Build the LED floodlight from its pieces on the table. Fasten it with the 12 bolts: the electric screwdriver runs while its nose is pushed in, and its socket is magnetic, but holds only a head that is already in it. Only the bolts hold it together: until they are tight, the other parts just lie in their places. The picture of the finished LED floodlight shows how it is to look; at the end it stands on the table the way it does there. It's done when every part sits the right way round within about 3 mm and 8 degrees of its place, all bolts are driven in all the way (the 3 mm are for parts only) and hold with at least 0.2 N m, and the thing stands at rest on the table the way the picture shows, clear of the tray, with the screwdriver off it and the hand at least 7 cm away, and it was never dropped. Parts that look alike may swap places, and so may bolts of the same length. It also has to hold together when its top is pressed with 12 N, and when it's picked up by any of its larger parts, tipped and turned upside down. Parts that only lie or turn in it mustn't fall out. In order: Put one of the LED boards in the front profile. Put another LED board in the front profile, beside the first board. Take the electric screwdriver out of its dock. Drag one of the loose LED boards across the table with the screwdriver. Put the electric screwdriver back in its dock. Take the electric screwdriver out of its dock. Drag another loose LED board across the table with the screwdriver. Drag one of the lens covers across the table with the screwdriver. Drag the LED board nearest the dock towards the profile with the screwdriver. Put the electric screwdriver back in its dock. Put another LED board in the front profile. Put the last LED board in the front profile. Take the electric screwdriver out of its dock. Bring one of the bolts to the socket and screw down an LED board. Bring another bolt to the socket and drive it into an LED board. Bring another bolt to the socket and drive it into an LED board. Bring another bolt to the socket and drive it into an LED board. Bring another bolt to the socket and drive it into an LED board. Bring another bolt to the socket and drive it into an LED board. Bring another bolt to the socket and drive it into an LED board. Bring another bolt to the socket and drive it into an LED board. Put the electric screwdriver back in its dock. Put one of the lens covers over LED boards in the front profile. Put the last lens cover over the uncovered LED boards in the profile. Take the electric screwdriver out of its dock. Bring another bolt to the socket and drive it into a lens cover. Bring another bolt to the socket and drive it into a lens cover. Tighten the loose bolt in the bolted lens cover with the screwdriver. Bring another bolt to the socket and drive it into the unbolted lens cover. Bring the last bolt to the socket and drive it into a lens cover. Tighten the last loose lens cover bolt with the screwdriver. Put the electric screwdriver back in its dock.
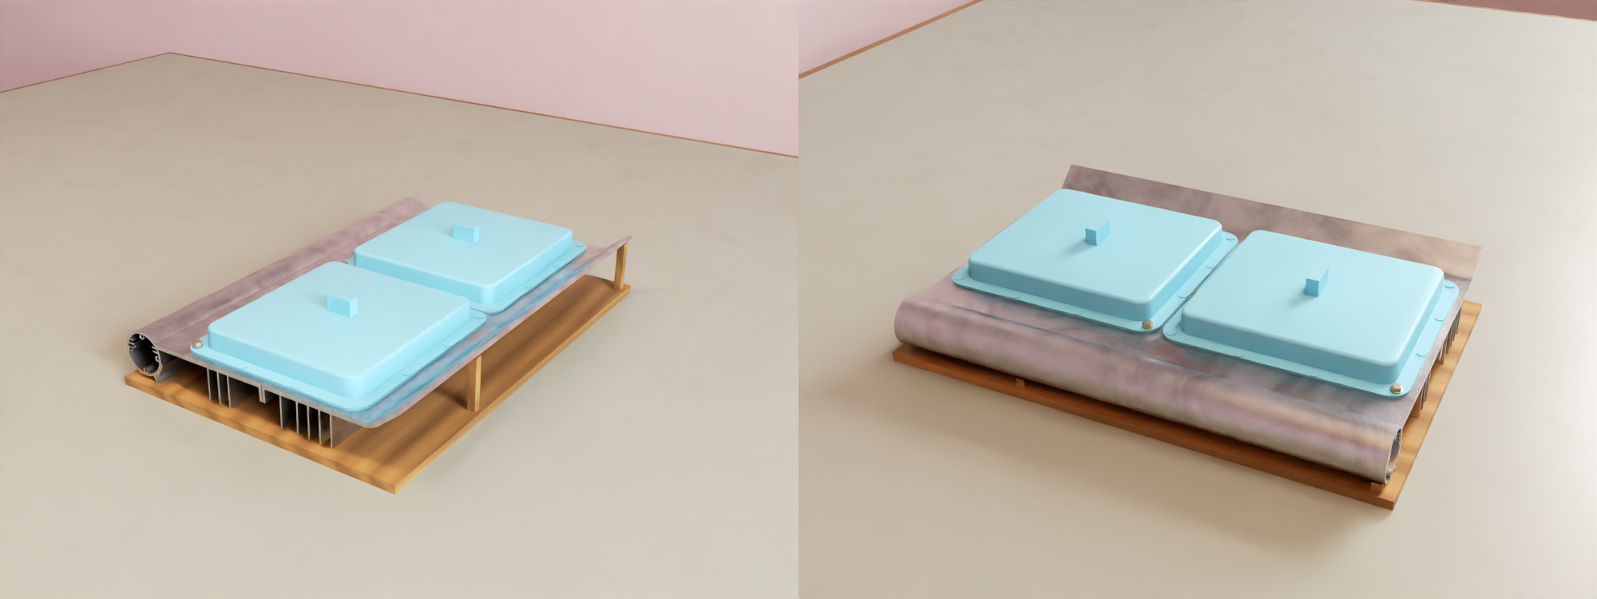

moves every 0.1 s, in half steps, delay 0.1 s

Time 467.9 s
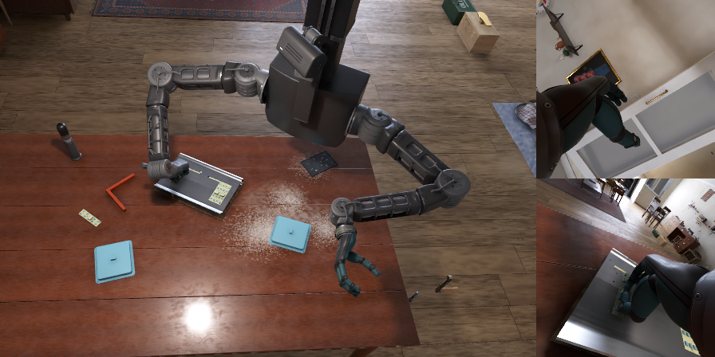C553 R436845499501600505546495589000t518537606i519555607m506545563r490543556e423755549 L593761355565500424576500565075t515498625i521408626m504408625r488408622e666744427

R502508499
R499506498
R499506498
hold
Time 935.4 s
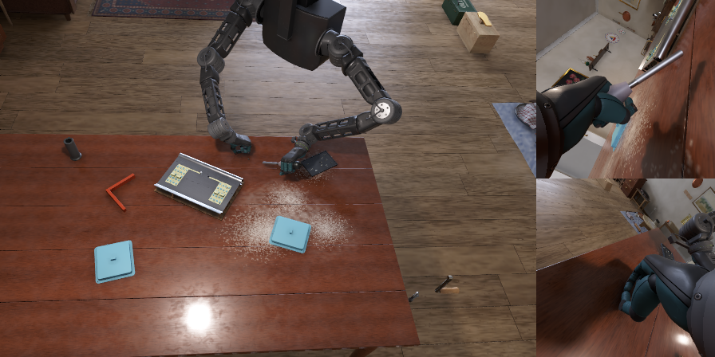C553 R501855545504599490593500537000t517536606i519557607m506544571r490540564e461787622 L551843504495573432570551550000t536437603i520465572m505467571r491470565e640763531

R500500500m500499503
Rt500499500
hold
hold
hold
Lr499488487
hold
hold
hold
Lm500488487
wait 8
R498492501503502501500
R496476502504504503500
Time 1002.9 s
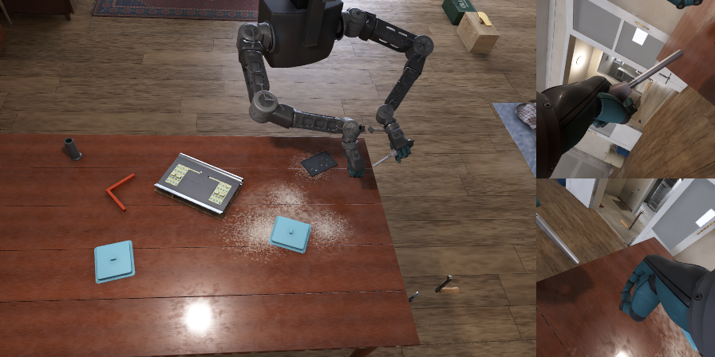C553 R621831504500600500544500410000t517539606i519552608m507544566r490541559e520767531 L678825522552573456501550586000t536437603i520465571m506467571r491469565e696761635

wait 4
R500500500
R503506501503500494500
R505518502507500487500
R505554502513500477500
R506588503515500469500 Lm500487488
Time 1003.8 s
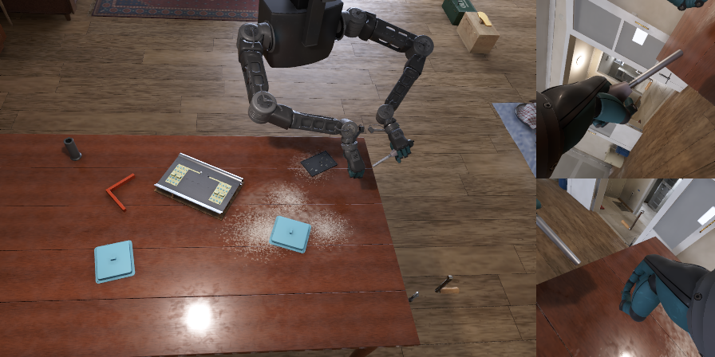C553 R622834504506600503544500410000t517539606i519552608m507544566r490541559e517771531 L678825522552573456501550586000t536437603i520465571m506467571r491469565e696761635

R502594504513500470500e474558519
R497582499509500479500
R498558496505500488500 L499498498
R500536500i500498499
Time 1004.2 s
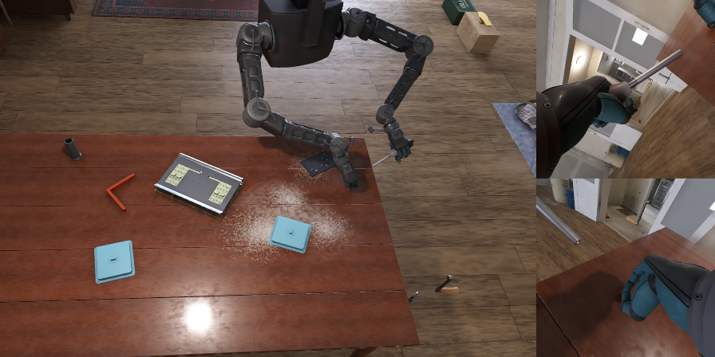C553 R623852505524596512544501410000t517539606i519552608m507544566r490541559e513781535 L678825522552573456501550586000t536437603i520465572m506466571r491469565e696761635

R503514501t500501500i500499500
Rt500499500i500501500
Rt500496500i500503500
Rt500494502i499506500
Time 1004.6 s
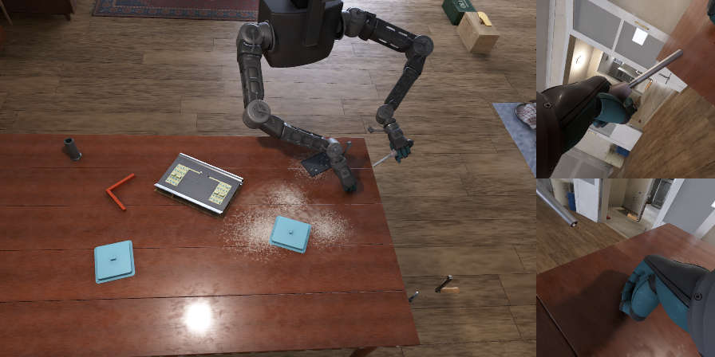C553 R623855505525596512544500410000t517539606i519552608m507544566r490541559e514782536 L678825522552573456501550586000t536437603i520465572m506466571r491469565e696761635

R500500500t500496500i499507500m500499503r500499503
Rm500500502r500499505
Rm500500502r500499505
Rm499500502r500500504 L500500500m499487487
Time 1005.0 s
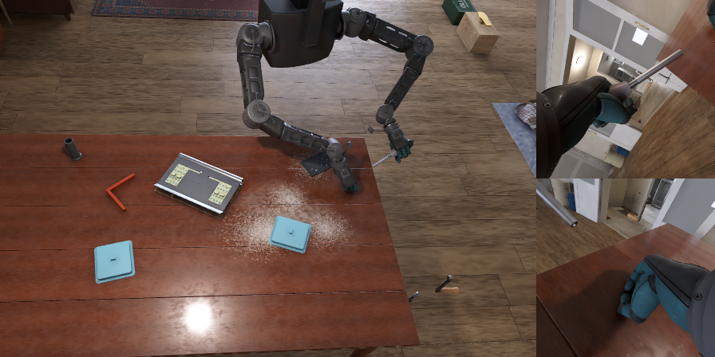C553 R623855505525596512544500410002t517534606i518559608m507544568r490540563e514782536 L678825522552573456501550586000t536437603i520465572m506466571r491469565e696761635

L492514498
R499500498m500500502 L480532493
R496500497497500506500m500500502 L465550482
R493500495493500513500m500500502 L455560476
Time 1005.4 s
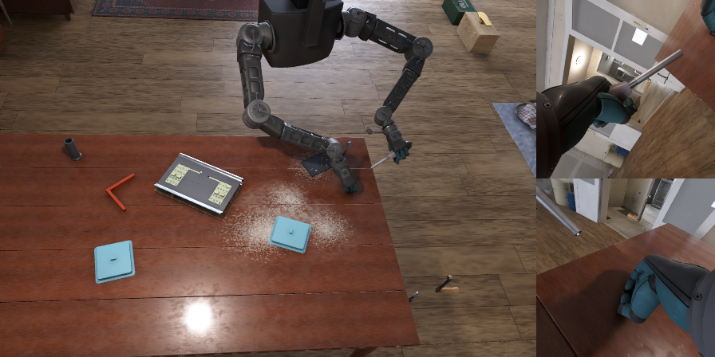C553 R623855505524596512544500410003t517534606i518560608m506543570r490540566e514782536 L675830521552573456501550586000t536437603i520465571m505467571r491469565e694765630

R493500495490500519500m500500502 L455560476
R491500496488502525500m500500502 L460552481e472532456
R493500499487500527500m500500502 L470536487
R493500499488500525500t500504500i500495500e530482497 L482522492
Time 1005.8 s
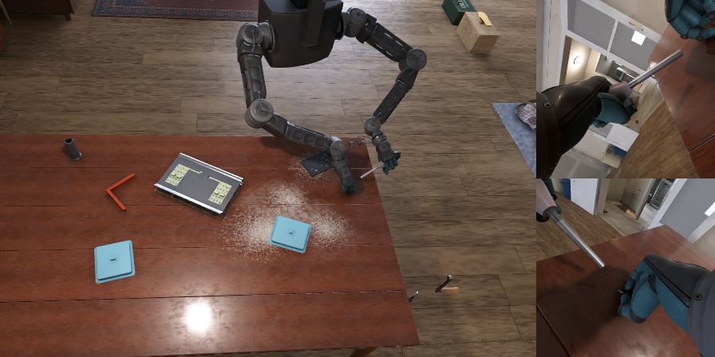C553 R620856504512599506544500410003t517534606i518560608m506543573r490540566e517781536 L667841516552573456501550586000t536437603i520465571m505467571r491469565e689771623

R496500500492500515500 L485516494m500487488
Ri500495500 L485514494i502490487
R498502501t500502500i501495500 L489510497
R501504502 L495508498
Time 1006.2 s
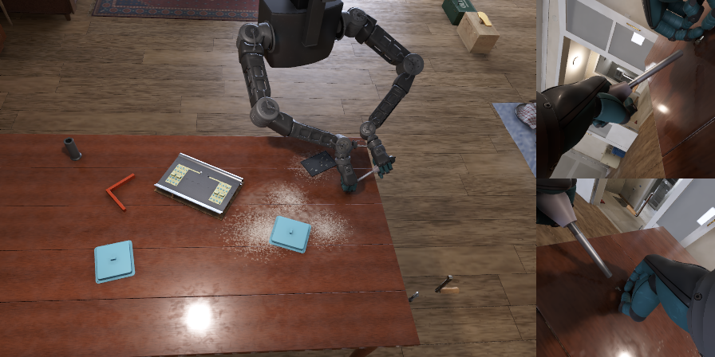C553 R619856504500600500544500410000t517538606i519555608m506543574r490540566e521778535 L663846515552573456501550586000t536437603i520465572m505466571r491469565e686775619

R503506501t500502500i500497500
Rt500503500
R499506503t500504500
R499506503t500502500
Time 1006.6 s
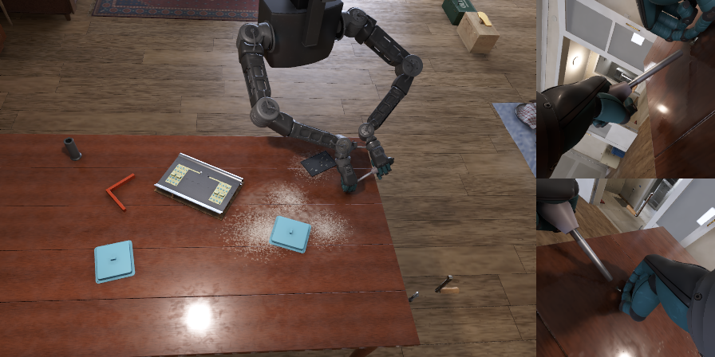C553 R619856503500600500544500410000t517540606i519552607m506543574r490540566e522778535 L663847514552573456501550586000t536437603i520465572m505466571r491469565e686775619

Rt500502498i500498499m500500499r500500499
Rt501502498i501497499m500500497r500500497
Rm500500497 Lm500488487
Rm500500497r500500497
Rm500500497r500500497 Li501490486
Rm500500497 L500500500
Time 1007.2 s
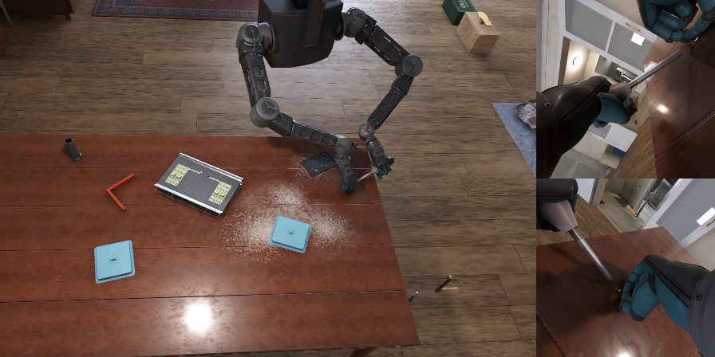C553 R619856503500600500544500410000t518540606i520551607m506543569r490540561e522778535 L663847514552573456501551586000t536437603i520465572m505466571r491469565e686775619

Rr500501498 L500502500
Rm500501498 L498504501
Rr500501499 L499504503
L501504502
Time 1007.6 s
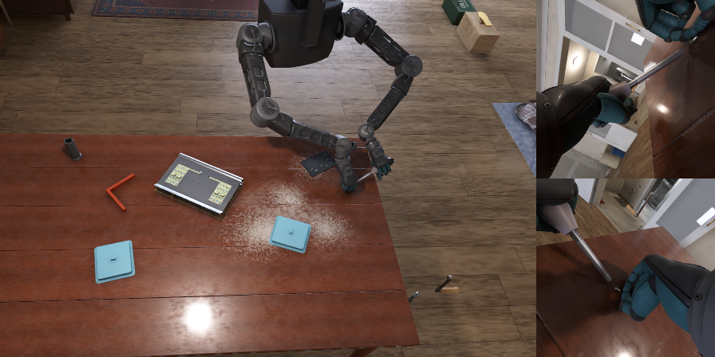C553 R619856503500600500544500410000t518540606i520551607m506544567r490541559e522778535 L663848514552573456501551586000t536437603i519465572m505467571r491469565e686776619

L500504500i502490486
L498504501
hold
L499504503
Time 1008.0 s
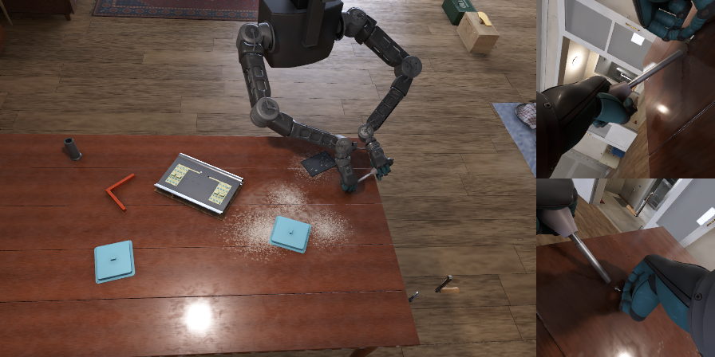C553 R619856503500600500544500410000t518540606i520551607m506544566r490542559e522778535 L663849514552573456501551586000t536437603i520465572m505467571r491469565e685776619

L498504501
R500500500500500500500 L500498500
hold
L501498502
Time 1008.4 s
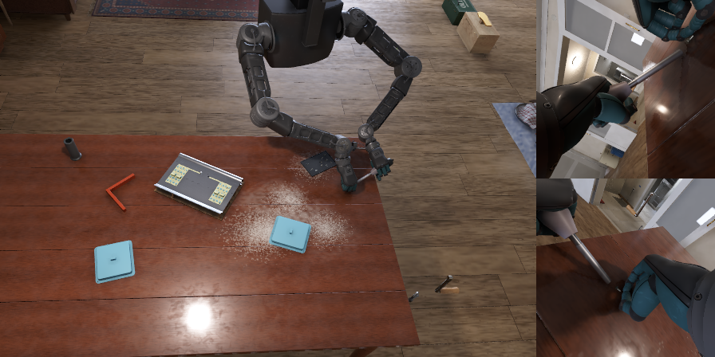C553 R619856503500600500544500410000t518540606i520551607m506544566r490542559e522778535 L663849514551574456501551586000t536437603i520465572m505467571r491469565e685776619

hold
hold
Lm500487488
hold
hold
hold
hold
R498502501
hold
R500504500
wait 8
R499506503
hold
hold
Lm500488487
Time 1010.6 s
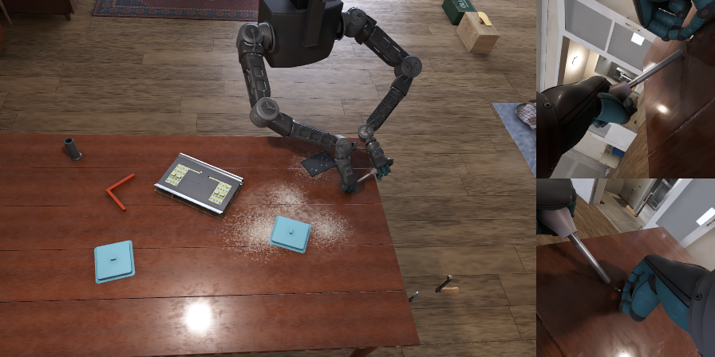C553 R619856503501600500544499410000t518539606i520550607m506544566r490542559e521779535 L663849514552573456501551586000t536437603i520465572m505466571r491469565e685776619

hold
hold
hold
hold
hold
hold
hold
hold
hold
hold
hold
hold
hold
hold
hold
hold
hold
hold
Lm499487488
hold
hold
hold
hold
hold
hold
hold
Li501491485
Lm500487487
hold
hold
hold
hold
hold
hold
Li502490486
hold
hold
Lm500487488
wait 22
Lm501487487
hold
hold
hold
Lm500487487
L498498501500500500500
hold
Lm499487488
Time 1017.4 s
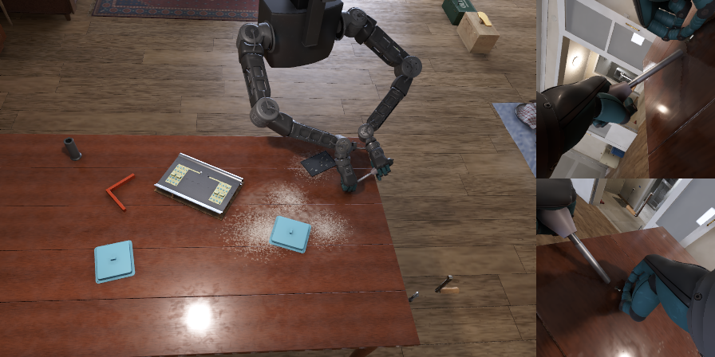C553 R619856503501600500544499410000t518539606i520550607m506544566r490542559e521779535 L663849514552573456502551586000t536437603i520465571m506467571r491469565e685776619

hold
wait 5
R499504503t500506497i500495498 L497500504500496500500
R500502504t502513493i502489493 L487500514500488500500
R498502505t503519487i504483487m500500499r500500499 L479500520500482500500i502490487
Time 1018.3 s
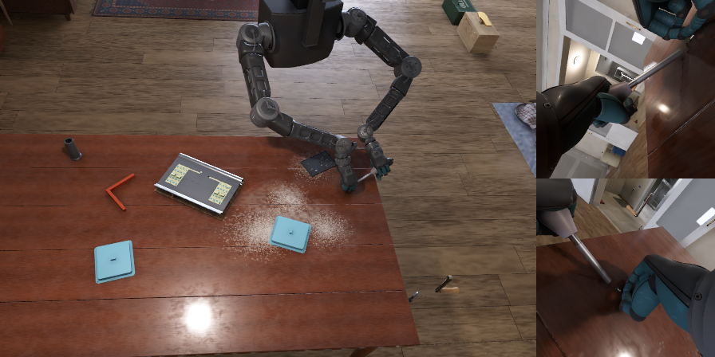C553 R619856503500600500544500410000t517540606i519550607m506544566r490542559e521779535 L662849516554573458498551586000t536437603i520465571m505466571r491469565e685777618

R500502504t503521486i504482486m500500498r500501498 L482502512
R504502503t504521486m500501498r500501498 L491502500
R506502503m500501498r500501498 L496502497
Rt504521485 L496502497
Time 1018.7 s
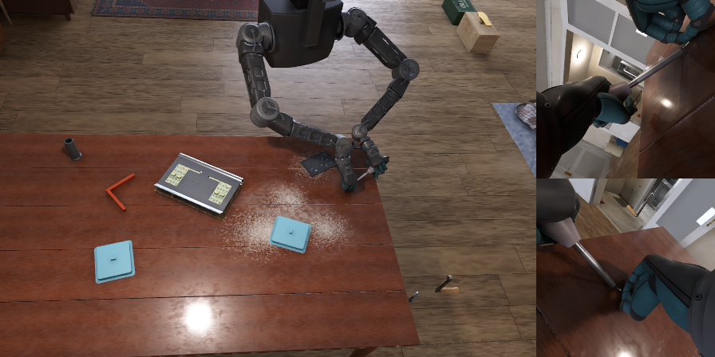C553 R619856504500600500544500410000t517541606i520550607m506545564r490543557e522779535 L659849517556573460494551586000t536437603i520465572m505466571r491469565e683779617

R501504502m500500499 L495502498i501490486
R500506500m500500499
Lm500488487
hold
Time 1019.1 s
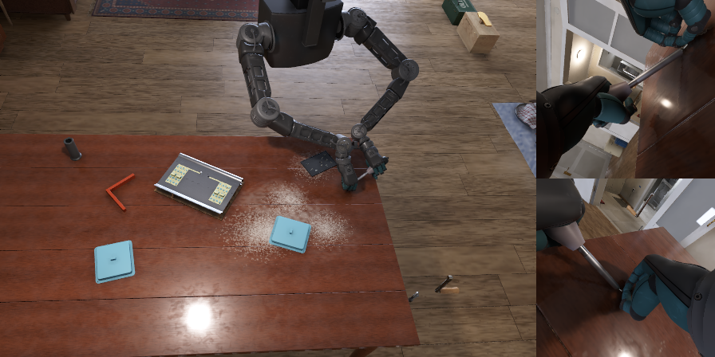C553 R620856504500600500544499410000t517541606i520550607m507545563r490543556e522779536 L659849516555573460494551586000t536437603i519465572m505466571r491469565e683779617

hold
Rr500500499
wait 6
L498502501
hold
L497502499503500496500
L495500498
L495500498
L496502497
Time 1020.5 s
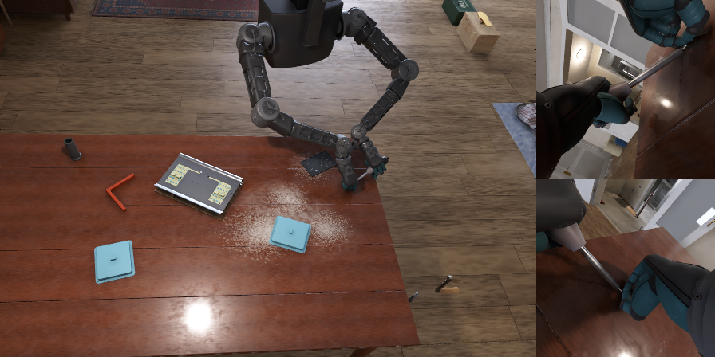C553 R620856504501600500544499410000t517541606i520550607m507545563r490543555e522779536 L658849516555574461493551586000t536437603i519465572m506466571r491469565e682780616

L497500499
L497498499i502490486
L497496499
hold
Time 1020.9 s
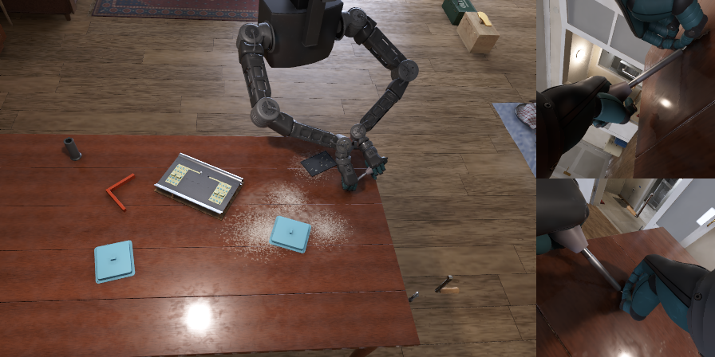C553 R620856504501600500544499410000t517541606i520550607m507545563r490543555e522779536 L657849516555573461494551586000t536437603i520465571m506466571r491469565e682780616

hold
L501500502r498488486
L504502503
L505504504
